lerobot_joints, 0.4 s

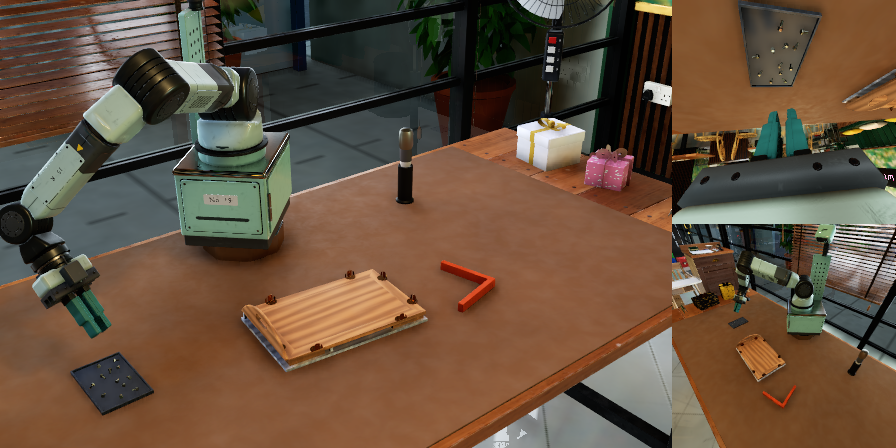R joints 90 67 -43 94 -91 -80 30, -109 -550 119, 61 -29 -74, 43 90 0, 12. Camera 485 -1601 875, -14 88 -45, 99 15 -2
{"j1.pos": 90.0, "j2.pos": 66.8, "j3.pos": -42.5, "j4.pos": 94.0, "j5.pos": -90.8, "j6.pos": -79.9, "j7.pos": 30.1, "grip.pos": 12}

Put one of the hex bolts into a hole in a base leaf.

{"j1.pos": 99.0, "j2.pos": 74.9, "j3.pos": -36.0, "j4.pos": 87.0, "j5.pos": -86.9, "j6.pos": -88.7, "j7.pos": 23.7, "grip.pos": 12}
